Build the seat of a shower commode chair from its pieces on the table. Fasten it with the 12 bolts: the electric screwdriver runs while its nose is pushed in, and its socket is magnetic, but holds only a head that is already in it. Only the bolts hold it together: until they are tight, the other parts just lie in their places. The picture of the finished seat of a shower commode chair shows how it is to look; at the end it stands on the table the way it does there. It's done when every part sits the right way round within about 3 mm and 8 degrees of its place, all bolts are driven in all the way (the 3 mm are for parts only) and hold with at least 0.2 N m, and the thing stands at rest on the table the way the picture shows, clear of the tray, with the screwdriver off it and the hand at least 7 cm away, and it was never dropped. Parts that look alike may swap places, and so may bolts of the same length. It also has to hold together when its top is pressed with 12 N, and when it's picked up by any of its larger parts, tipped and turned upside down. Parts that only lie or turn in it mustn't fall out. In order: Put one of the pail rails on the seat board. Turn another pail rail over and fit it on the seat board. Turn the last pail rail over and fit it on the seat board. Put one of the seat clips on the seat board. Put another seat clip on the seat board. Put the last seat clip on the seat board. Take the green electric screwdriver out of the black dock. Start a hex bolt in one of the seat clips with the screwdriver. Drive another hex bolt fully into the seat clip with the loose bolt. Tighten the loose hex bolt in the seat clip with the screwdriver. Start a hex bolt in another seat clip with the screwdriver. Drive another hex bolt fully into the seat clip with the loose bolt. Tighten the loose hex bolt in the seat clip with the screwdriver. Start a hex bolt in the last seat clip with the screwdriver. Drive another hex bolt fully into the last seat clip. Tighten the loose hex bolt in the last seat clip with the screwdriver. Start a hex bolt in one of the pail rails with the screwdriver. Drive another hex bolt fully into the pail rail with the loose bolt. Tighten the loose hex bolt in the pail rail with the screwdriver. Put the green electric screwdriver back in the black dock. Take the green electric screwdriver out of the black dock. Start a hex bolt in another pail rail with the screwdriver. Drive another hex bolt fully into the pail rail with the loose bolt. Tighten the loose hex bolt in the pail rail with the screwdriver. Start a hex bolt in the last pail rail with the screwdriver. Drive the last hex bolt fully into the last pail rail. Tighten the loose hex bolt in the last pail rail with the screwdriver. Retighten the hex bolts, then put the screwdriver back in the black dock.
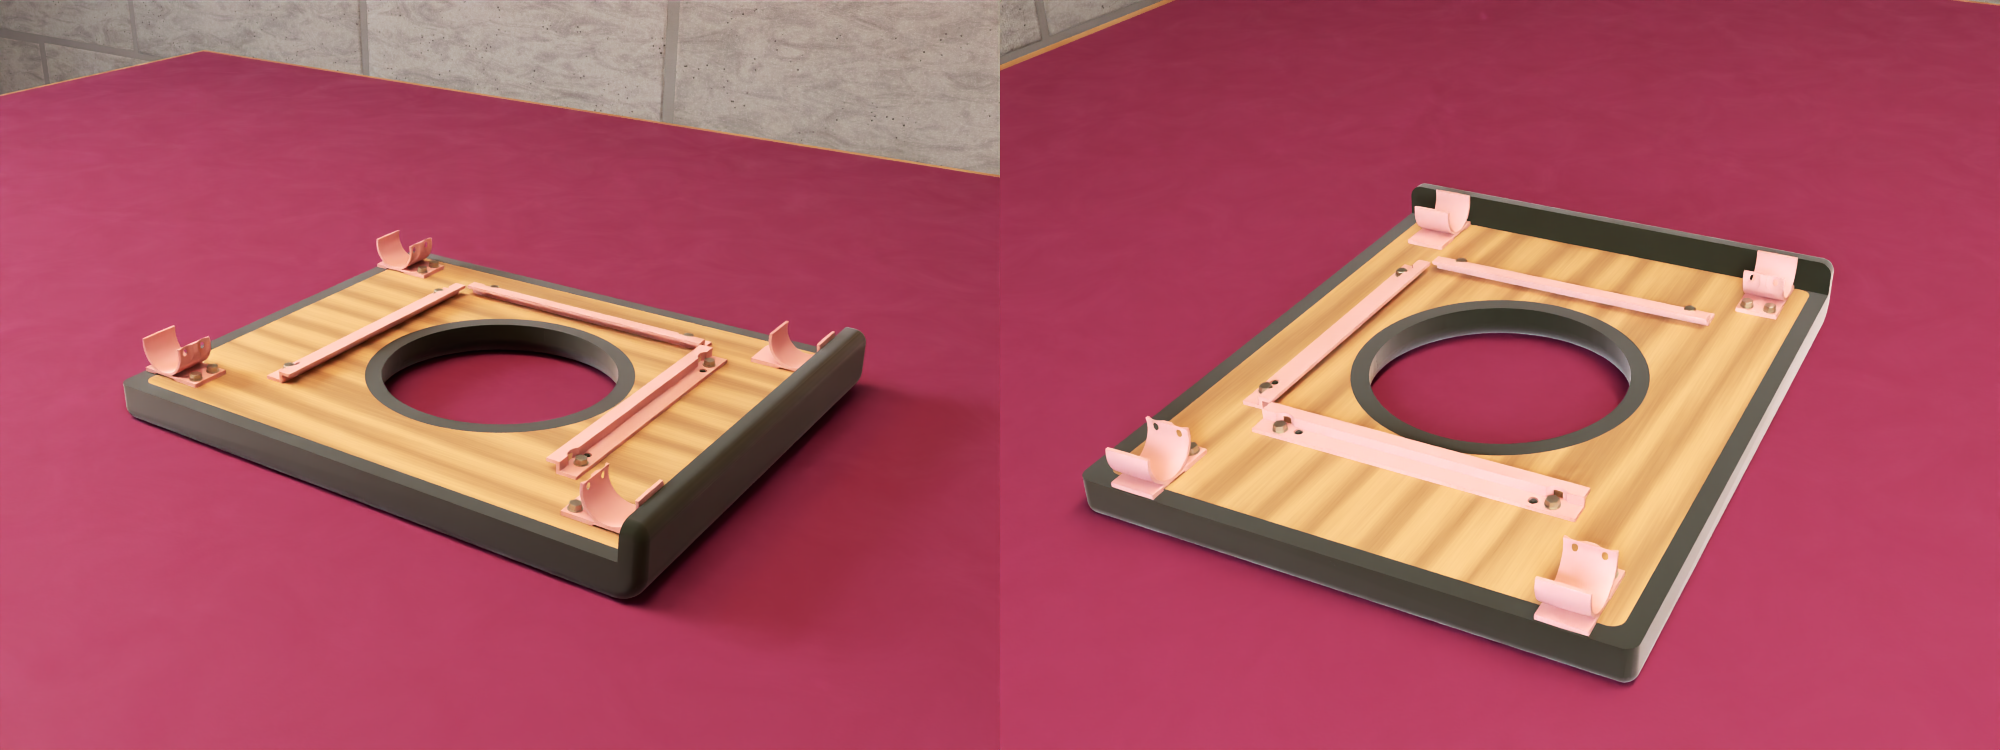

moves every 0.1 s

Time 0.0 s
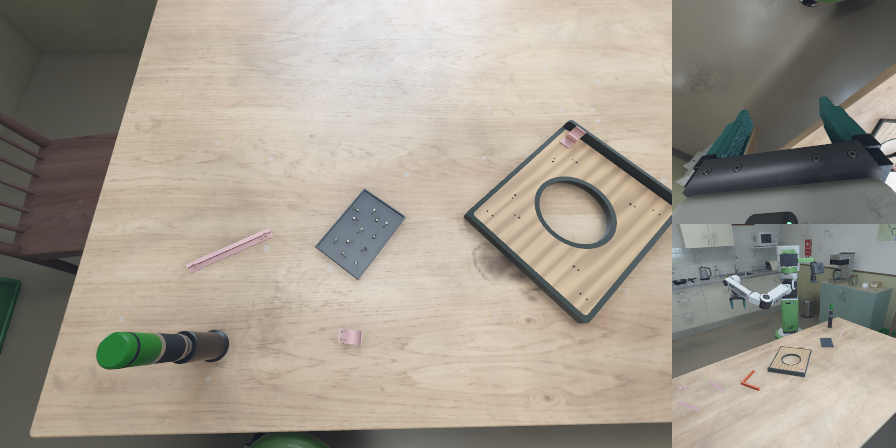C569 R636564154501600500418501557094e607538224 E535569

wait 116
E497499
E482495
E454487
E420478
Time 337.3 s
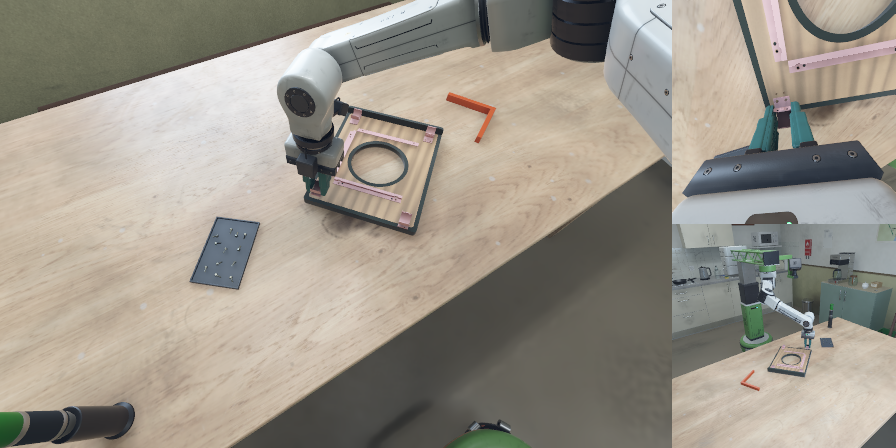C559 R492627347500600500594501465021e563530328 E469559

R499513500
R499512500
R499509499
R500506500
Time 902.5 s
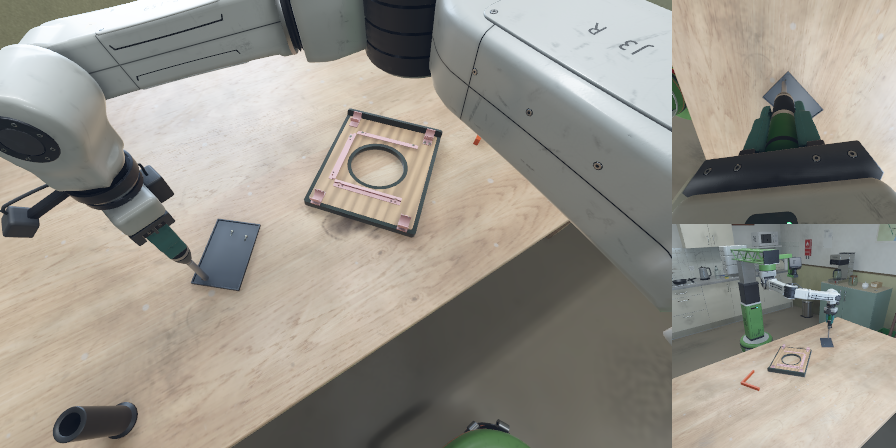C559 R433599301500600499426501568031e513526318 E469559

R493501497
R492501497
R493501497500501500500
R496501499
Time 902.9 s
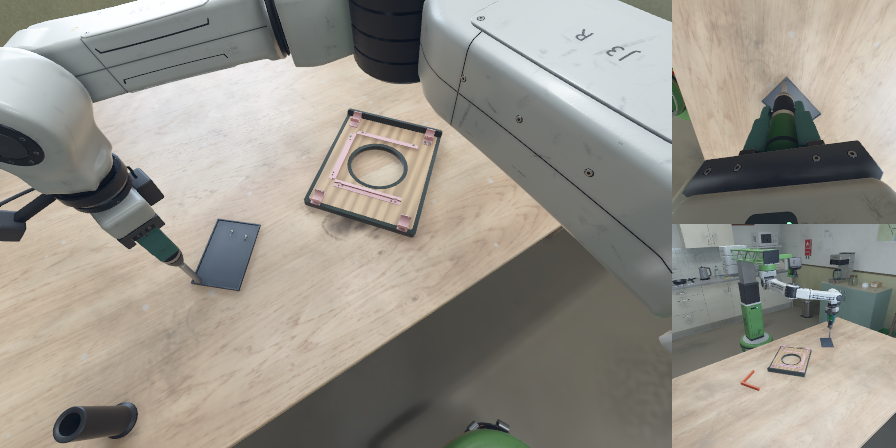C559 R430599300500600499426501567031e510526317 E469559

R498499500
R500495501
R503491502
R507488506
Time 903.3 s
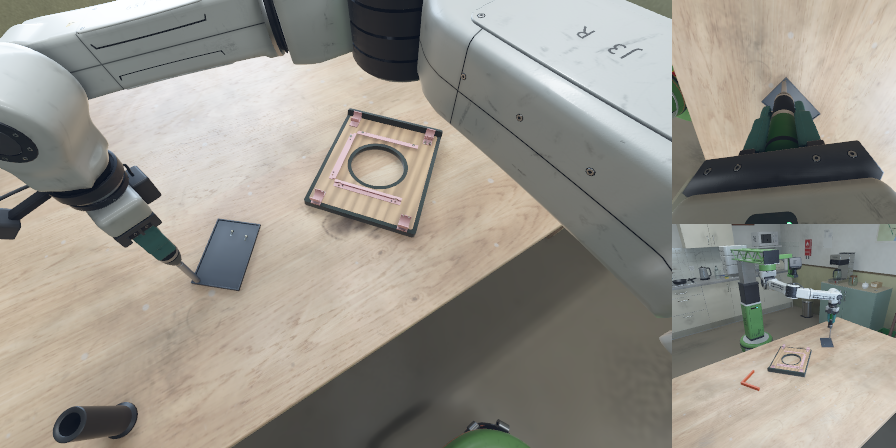C559 R430597300499600498426501568031e510525317 E469559

R508489509
R506491508
R504494505
hold
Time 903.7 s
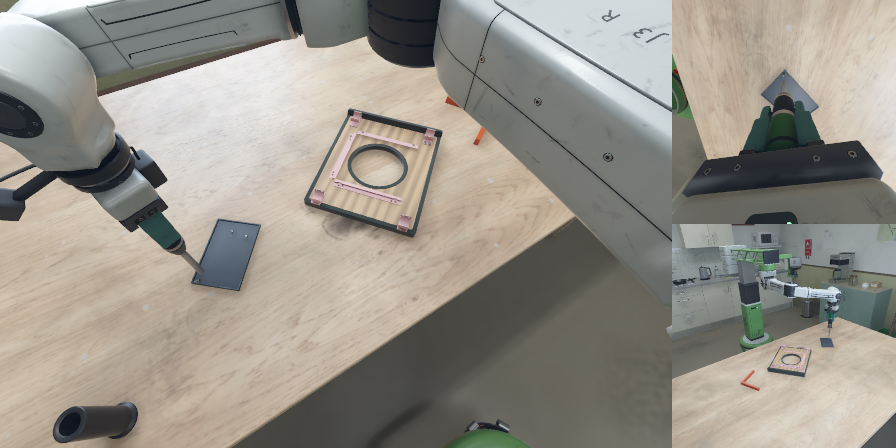C559 R432594303499600498426501568031e514523319 E469559

hold
hold
hold
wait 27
R505499500499500504500
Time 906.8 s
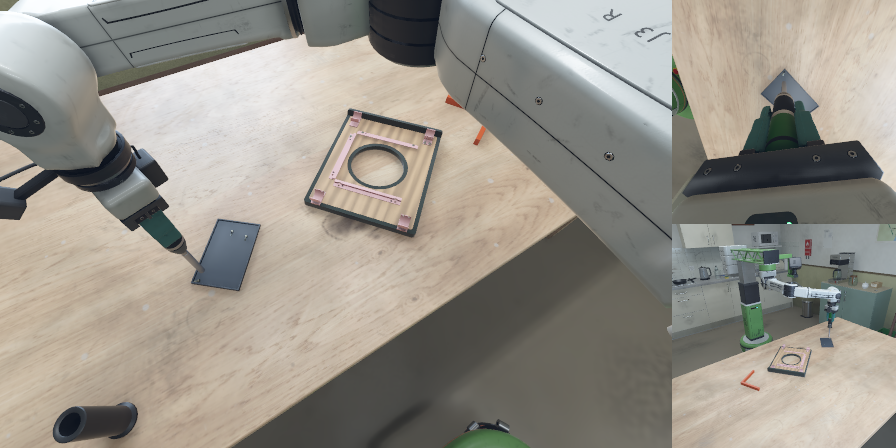C559 R433594303499600498427501568031e514523319 E469559

R512500501498501509500
R523504504497501518500
R533508504495501527500
R540514503494501532500e605545511
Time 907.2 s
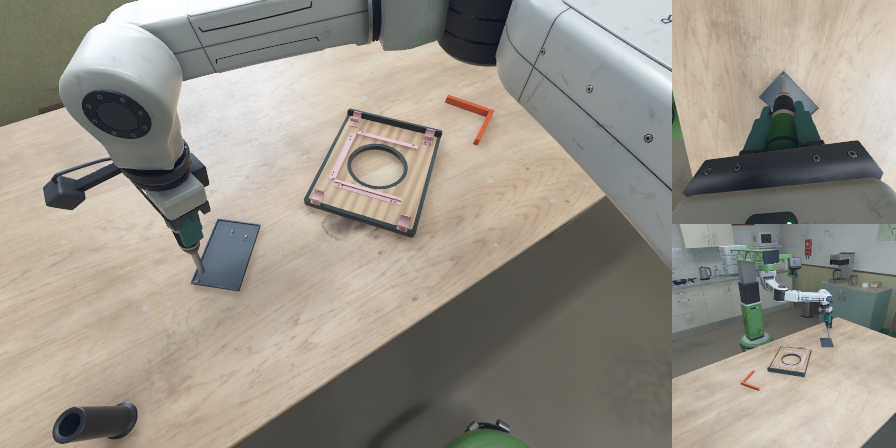C559 R441596305475597495429485569030e537529325 E469559

R542520501493501534500e609555496
R538526499493501535500
R533530499493501535500
R525527499494501530500
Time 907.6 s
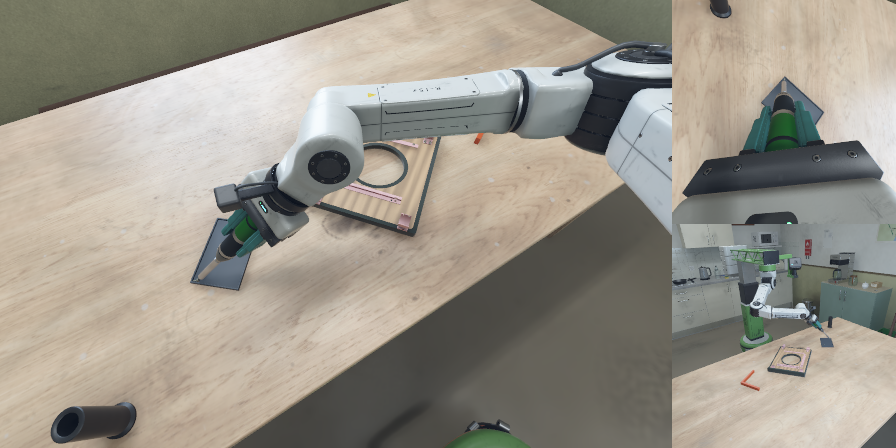C559 R463609306431571487445459573031e585559318 E469559

R519525501495501523500
R511518501497501514500
R504512500499501507500
R500507499
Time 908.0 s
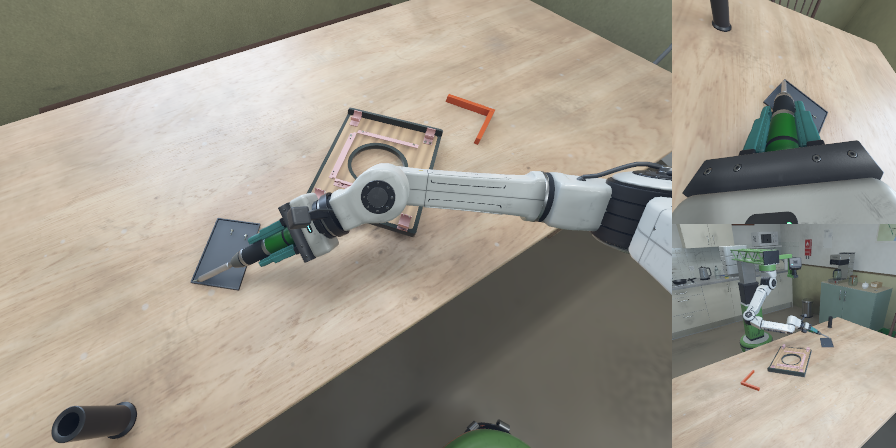C559 R468617306416552485457451576031e598580300 E469559

R500504499
R499502498
R498500498
R497500499
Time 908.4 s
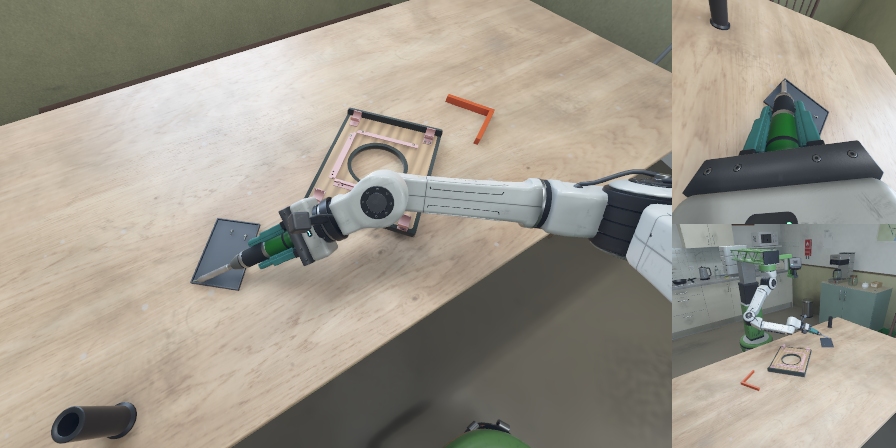C559 R467618306415551486458451576031e598581299 E469559

R496499499
R496500499499499500500
R496500498497500500500
R497499497492504499500
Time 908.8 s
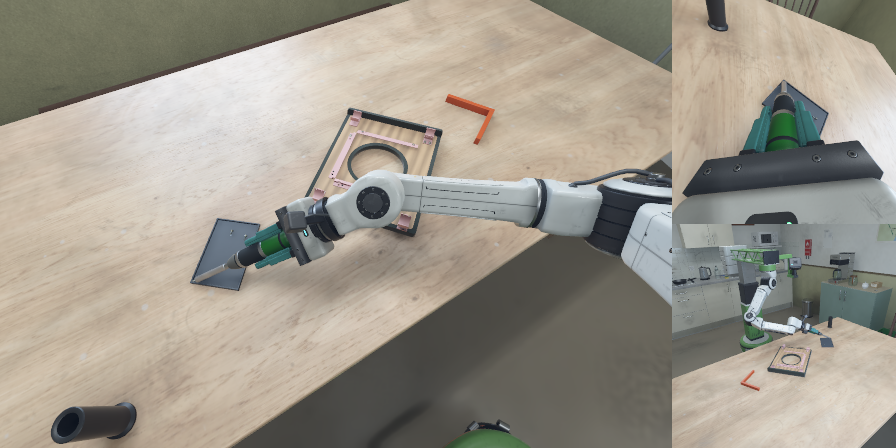C559 R466619306415551486459452577031e597581300 E469559

R498499497485507497500
R498500498478512496500
R498500497471516495500
R499500497468518495500
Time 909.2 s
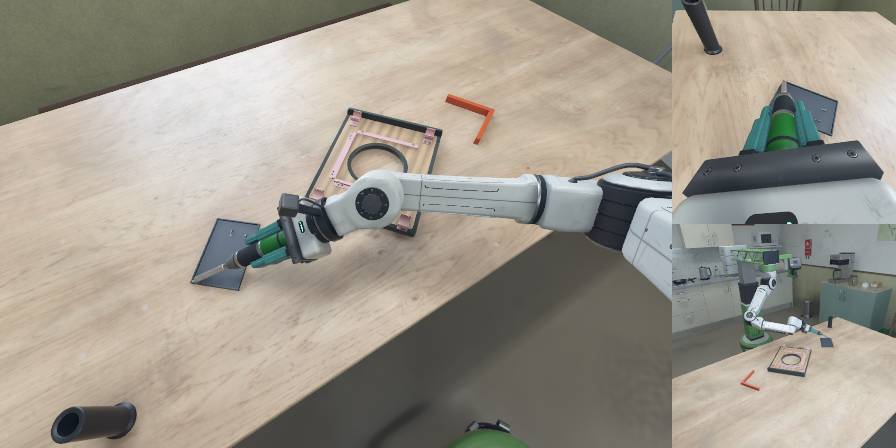C560 R464618304415551486471479593031e595579301 E469559

R499501498468519495500
R499500498467519495500
R498500498467519494500
R498500498467519494500
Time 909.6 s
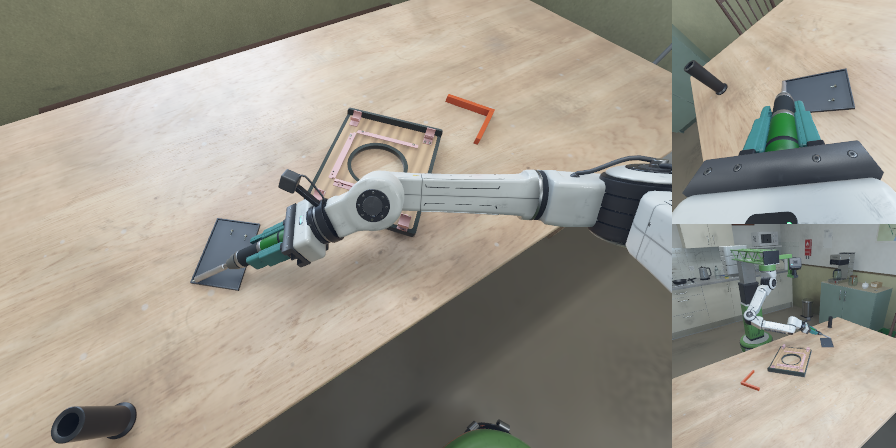C559 R465618306415551487501526597031e596577303 E469559

R499500498467519495500e497496503
R499501498467520495500
R498500498467520494500e497496503
R498500498467519494500
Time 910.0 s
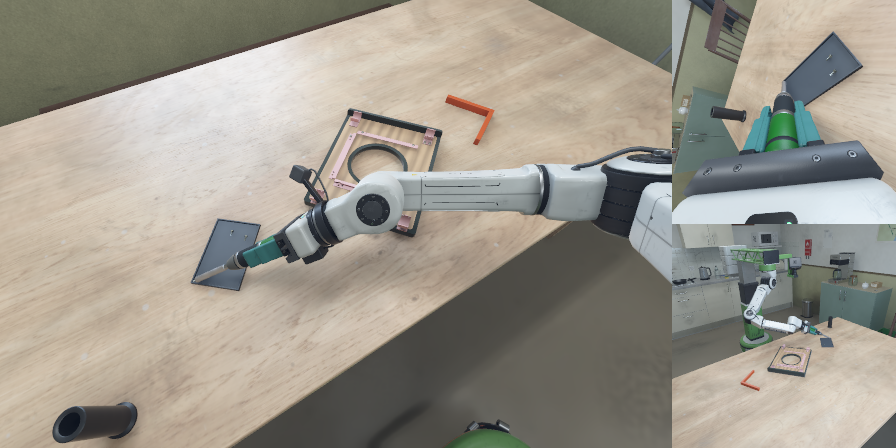C559 R460616305415551488529565570031e591573303 E469559

R498500498467519494500
R498500498467519495500e497493507
R498499498467519494500
R498498499469518494500
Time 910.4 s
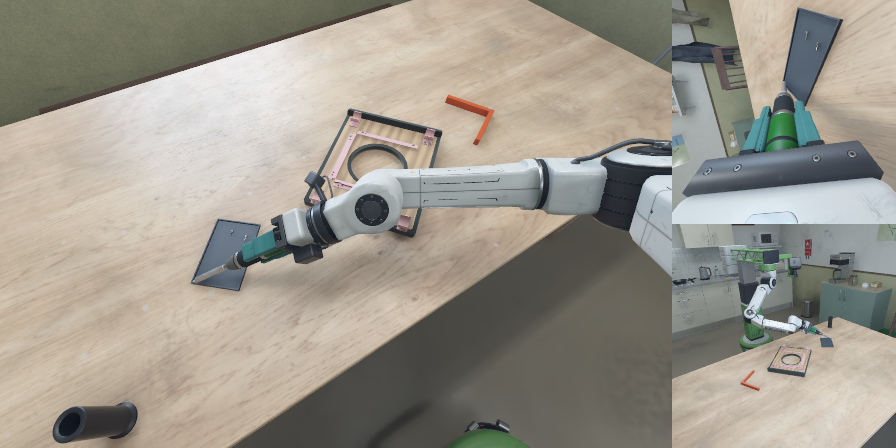C559 R460616304415552488548585522031e590570305 E469559

R498498499471517495500
R498499499478513497500
R498499499486508498500
R499496499493504498500
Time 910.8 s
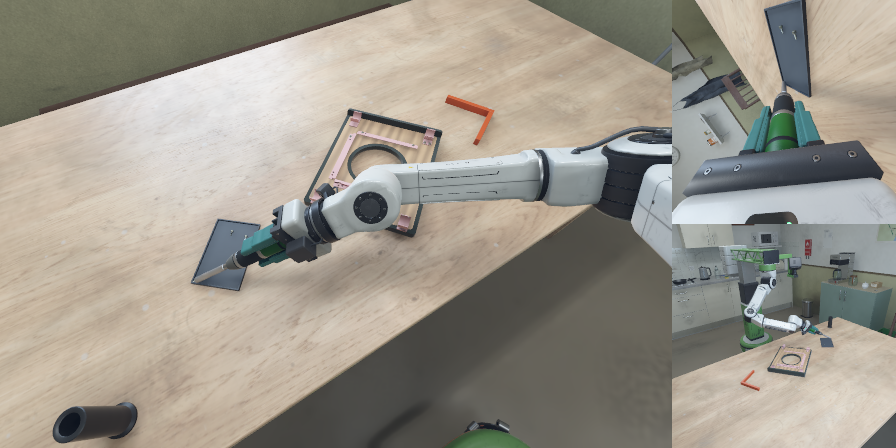C559 R460616304416553488554583485031e590568307 E469559

R501493499
R499486498500500494500e493481513
R494479496502499487500
R483473493503499478500e450443541
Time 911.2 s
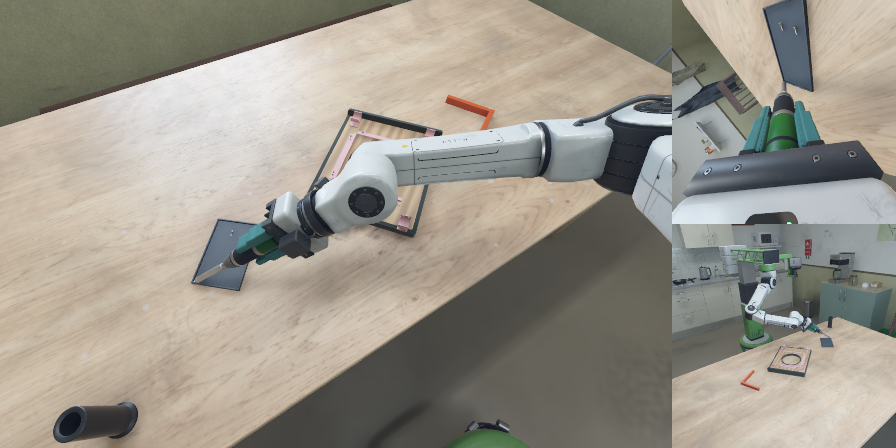C559 R459611303422561489562577484031e585558314 E469559

R472470491504500470500
R463469489506500467500e402446529
R458472490507500466500e393466510
R457478489506501466500e390474494
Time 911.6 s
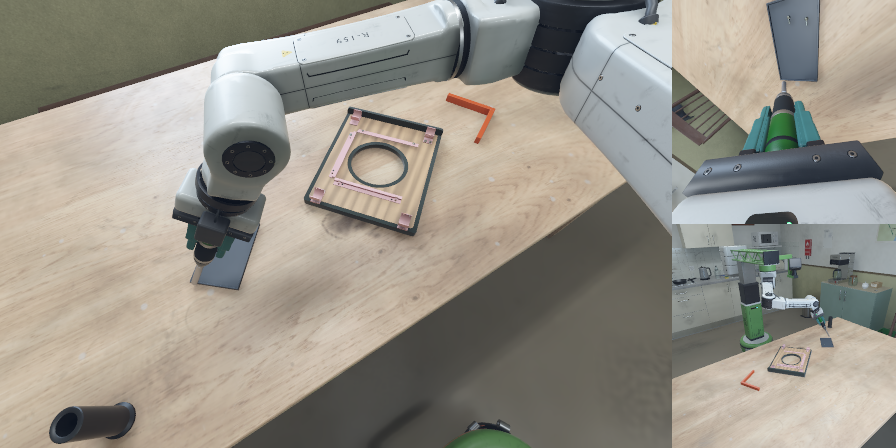C559 R451601301458591494591541489031e553538327 E469559

R456484488505501467500
R463490488504500473500
R474493491503500482500
R487496496502500491500
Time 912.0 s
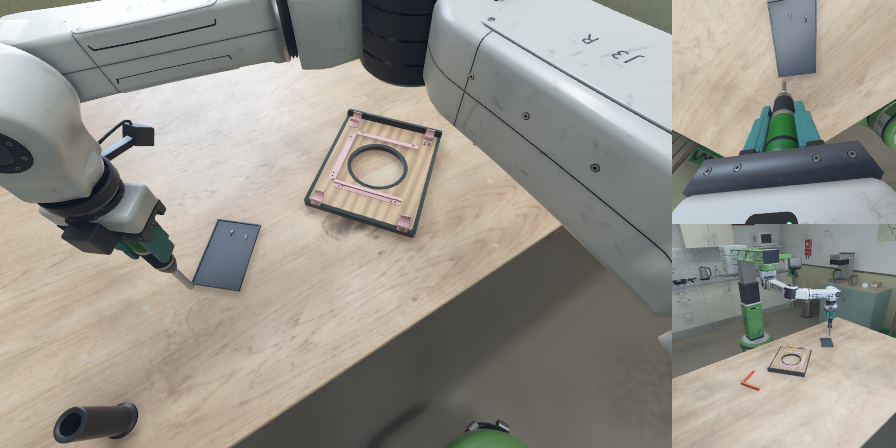C559 R430595295497600500599503490031e510527317 E469559

R495499499
R499499500
R500499500500500500500
hold
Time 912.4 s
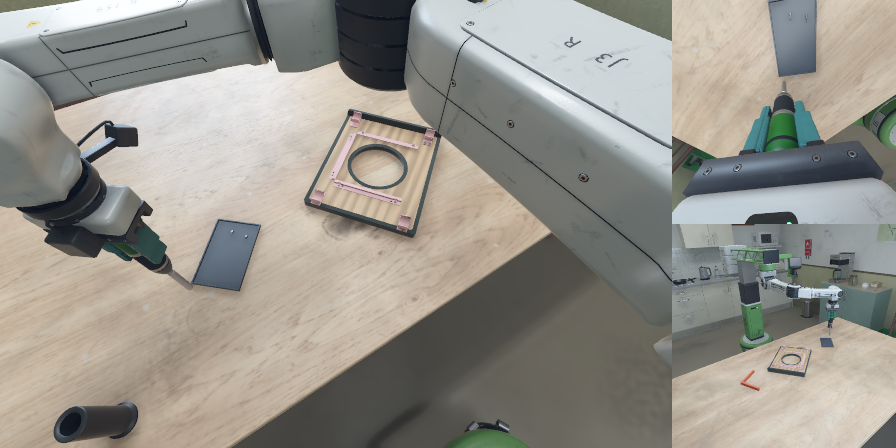C559 R429595295500600501600500490031e507527315 E469559

hold
hold
hold
hold
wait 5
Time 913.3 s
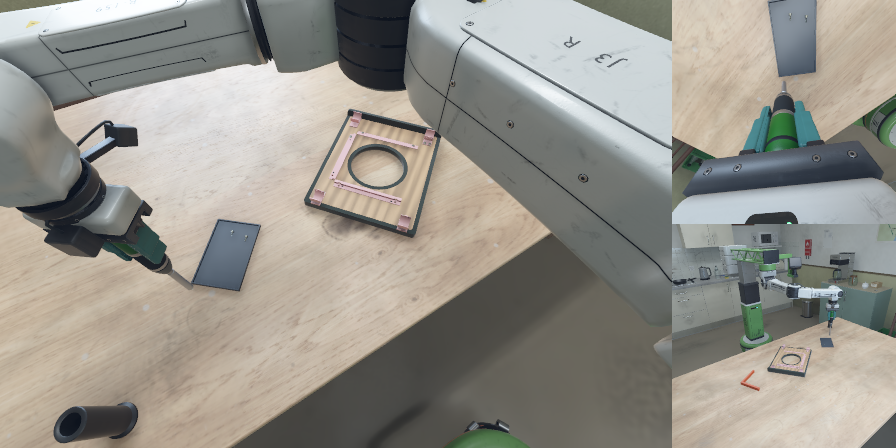C559 R429595295500600501600500490031e507527315 E469559

hold
hold
hold
hold
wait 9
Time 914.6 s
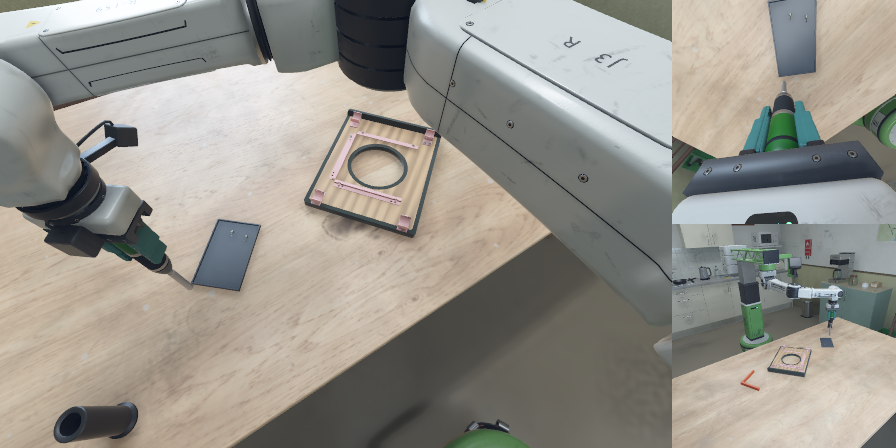C559 R429595295500600501600500490031e507527315 E469559

hold
hold
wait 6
R501497500
R501492500
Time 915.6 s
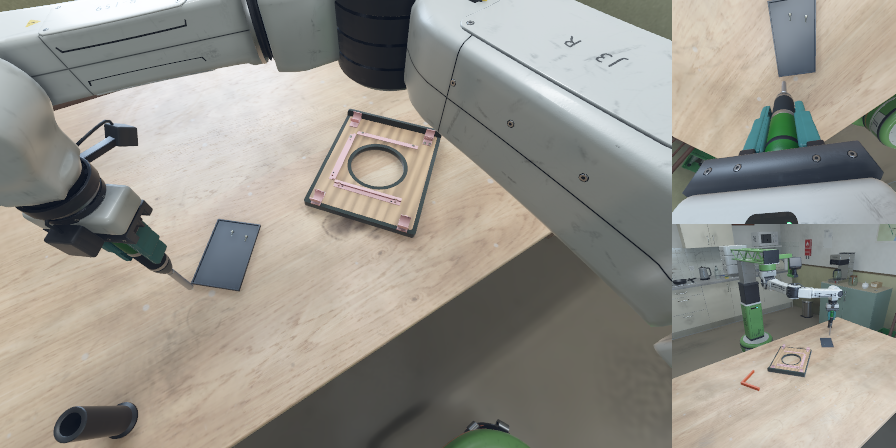C559 R429594295500600501600500490031e507527315 E469559

R501486500
R501477500500499499500
R504473503500497499500
R510476511500491500500
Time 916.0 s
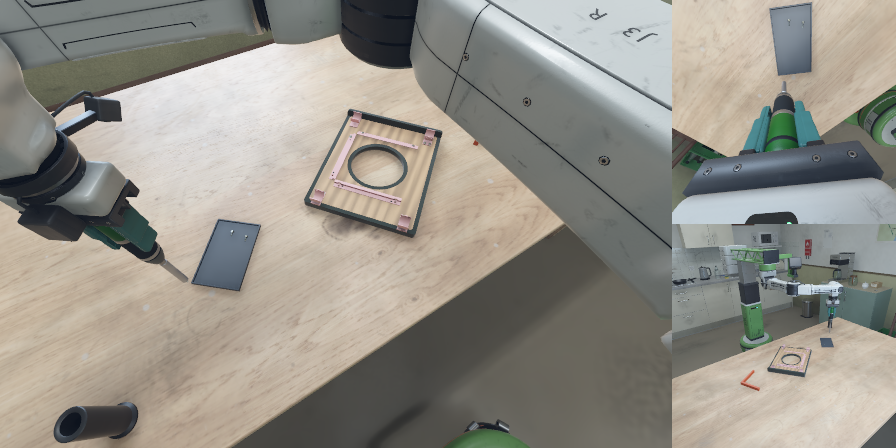C559 R430585296501600501600499494031e508522316 E469559

R520484521500484500500
R531491532500476500500
R538496539500471500500
R541499544500468500500
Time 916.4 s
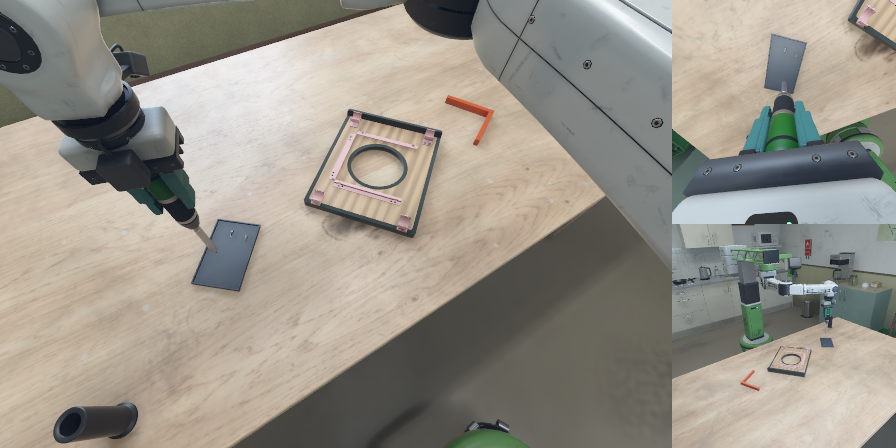C559 R443582310500600501595500530031e522520322 E469559

R541499545500467500500
R541498544500467500500
R541497543500467500500
R542498542500467500500
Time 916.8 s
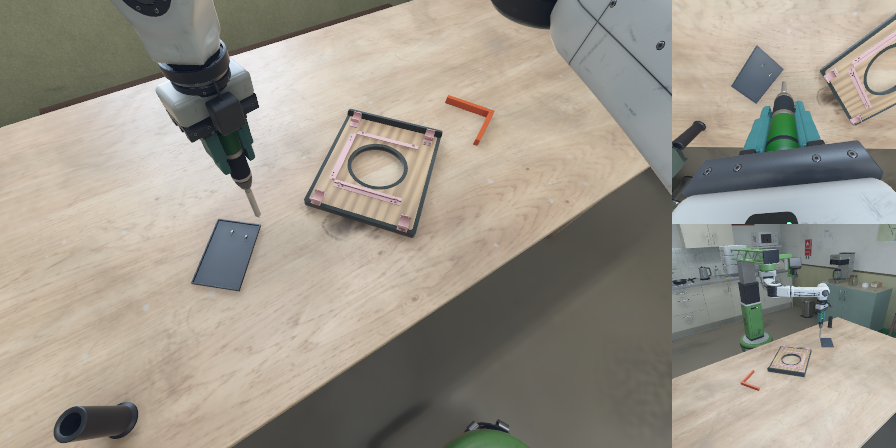C559 R461582329499600500570501571031e541520326 E469559

R543499542500467500500
R542499542500467500500
R542498543500466500500
R542498542501466500500
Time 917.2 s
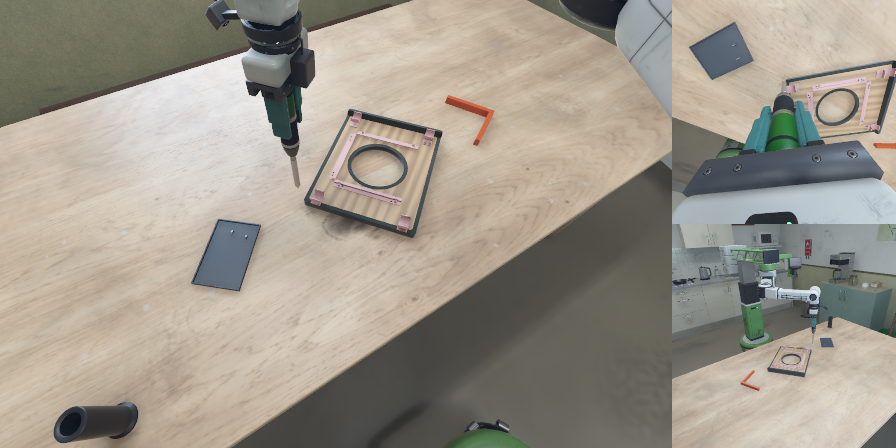C559 R479582347498600499528501596031e558521326 E469559

R540499540501468500500
R535500536500472500500
R528503530500478500500
R518511518500486500500
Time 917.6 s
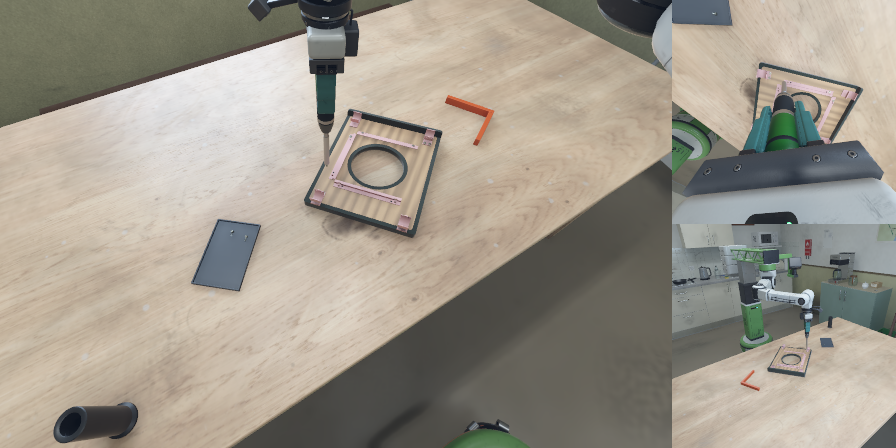C559 R492583361498600499492501600031e567522325 E469559

R509515509500492500500
R503510503
hold
hold
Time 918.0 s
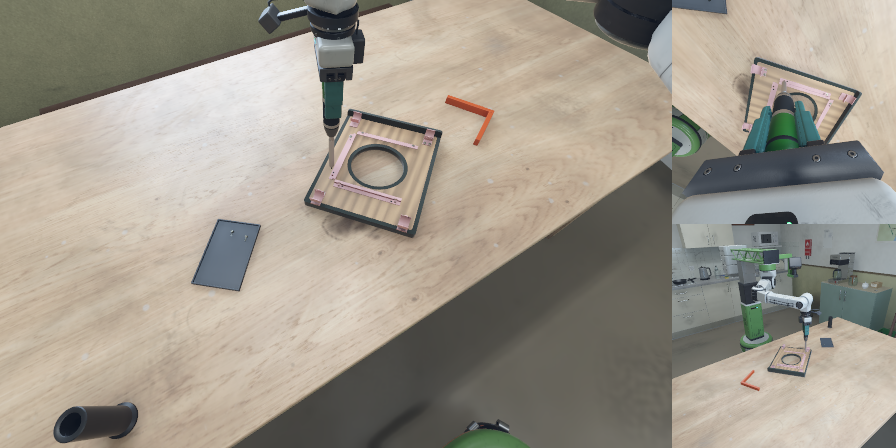C559 R494587363498600499487501599031e568524325 E469559

hold
hold
hold
hold
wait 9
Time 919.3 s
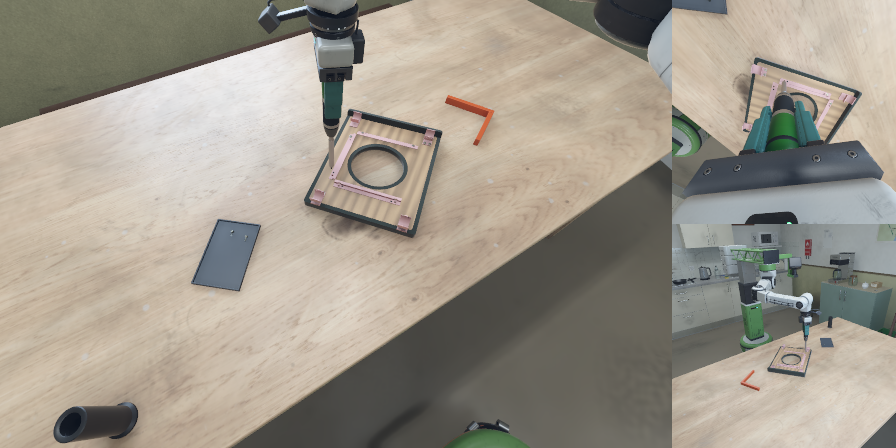C559 R494587363498600499487501599031e568524325 E469559

hold
hold
hold
hold
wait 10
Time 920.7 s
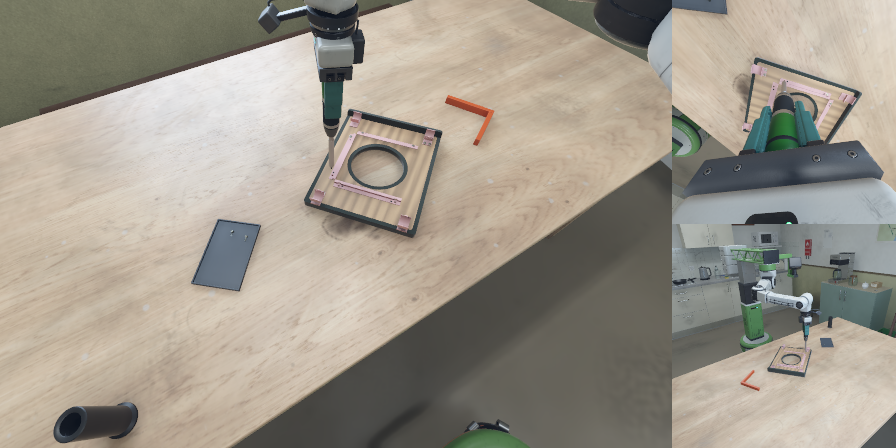C559 R494587363498600499487501599031e568524325 E469559

R500499500
R500500500
R500502499
R501503499
R501504500
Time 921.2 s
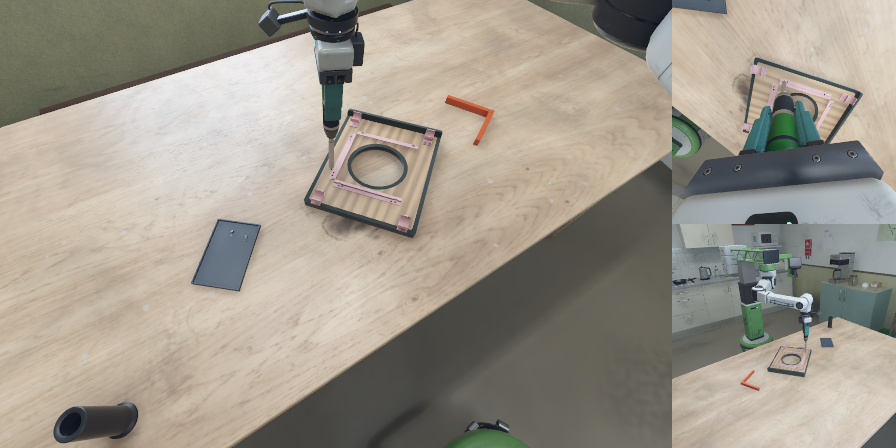C559 R494588362498600499487501599031e569525325 E469559

R501504500
R500505499
R500504499
R500504499
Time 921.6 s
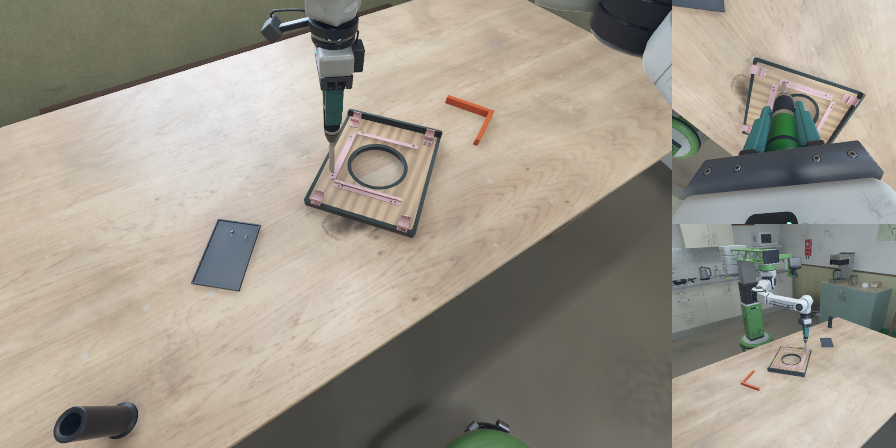C559 R494591362498600499487501599031e569526325 E469559

R500504500
R500505500
R500504501
R500503500e500506500
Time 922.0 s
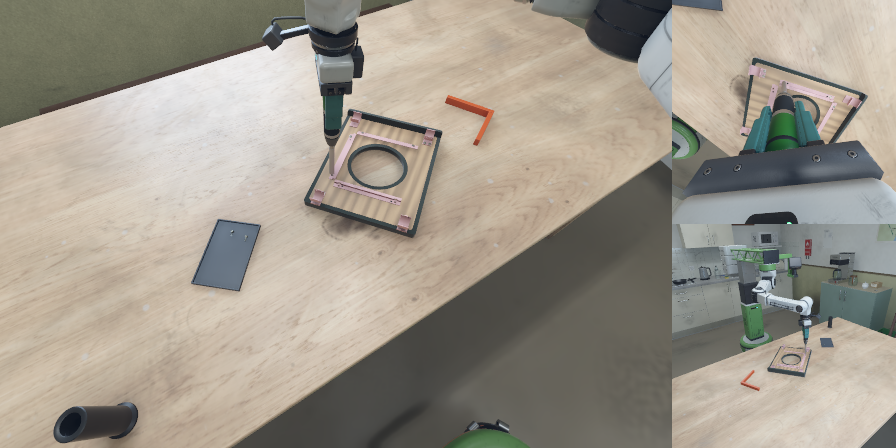C559 R494593362498600499487501599031e568527325 E469559

R500499500e500500500
hold
hold
hold
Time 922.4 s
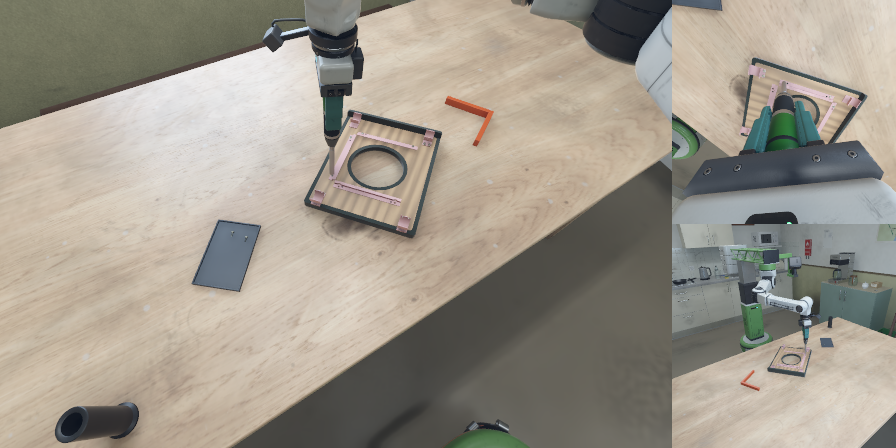C559 R494594363498600499487501599031e568528325 E469559

hold
hold
hold
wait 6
R501499500
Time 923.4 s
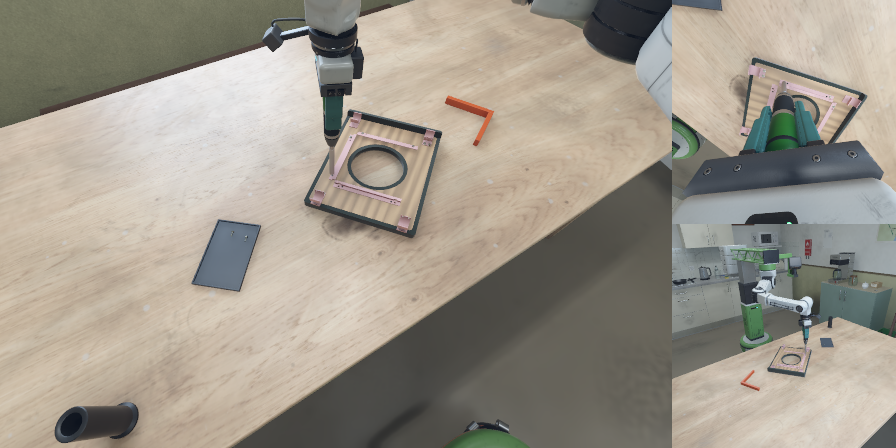C559 R494593363498600499487501599031e568528325 E469559

hold
R502499500
hold
R501499500
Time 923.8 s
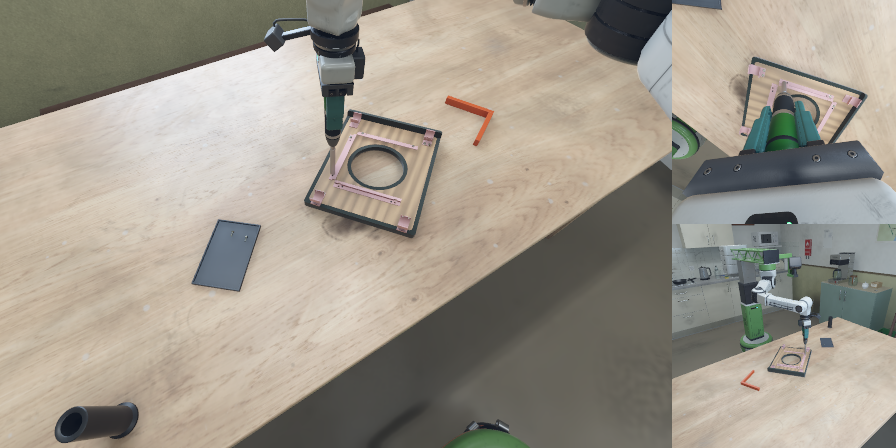C559 R495593363498600499487501599031e569528325 E469559

R500500500
hold
R499500499
R499501499
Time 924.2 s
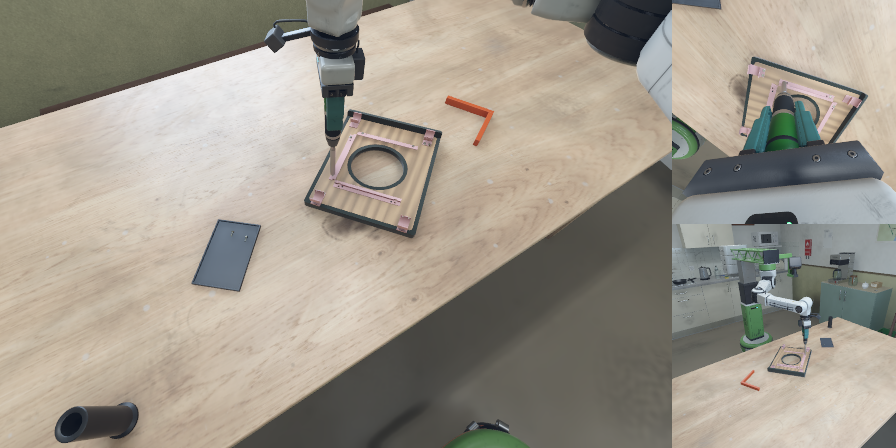C559 R494594363498600499487501599031e569528325 E469559

R499502500
R500501500
R500499500
hold
hold
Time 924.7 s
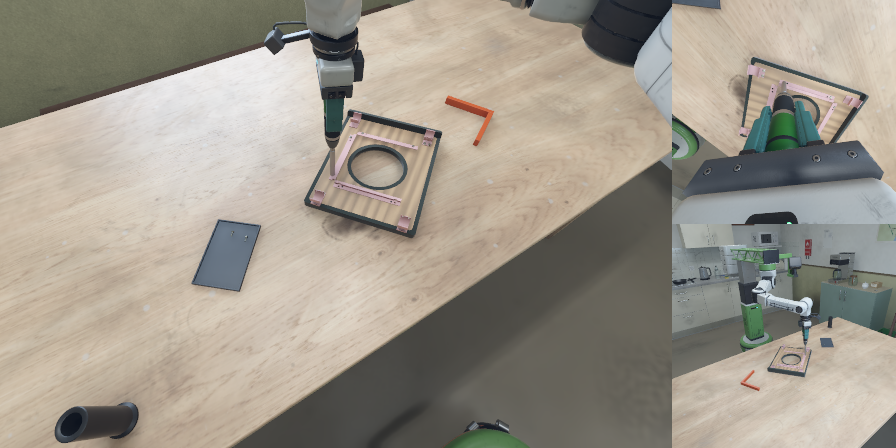C559 R494594363498600499487501599031e568528325 E469559

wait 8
R500499501
hold
R499499499
R499499497501500500500
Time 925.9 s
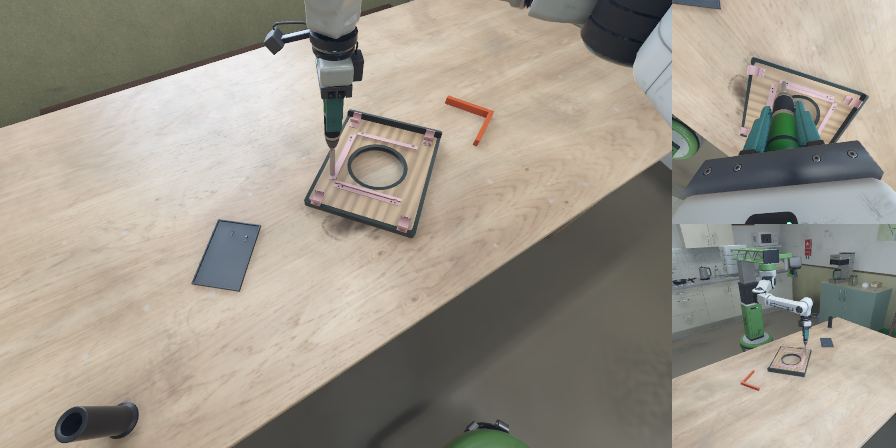C559 R494595363499600499487501599031e568528325 E469559

R501499498
R503499501
R500499502
R497499501
